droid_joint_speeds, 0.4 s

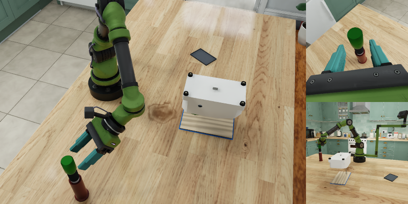R joints 38 25 -15 99 -78 70 -87, 162 -465 212, -53 -63 -57, -77 64 0, 56. Camera 497 -789 904, -22 63 -74, 94 34 0

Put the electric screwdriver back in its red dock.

[0.00, -0.01, 0.00, -0.02, 0.01, 0.01, -0.04, 0.40]
